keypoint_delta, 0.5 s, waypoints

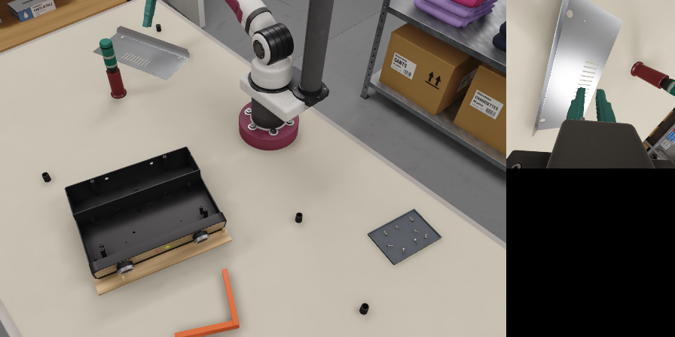R -327 858 1341, -25 87 -43, -18 -48 -86, 15. Camera 970, 1 76 65, 100 -1 0

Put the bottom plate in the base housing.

R527559545474497515458495522
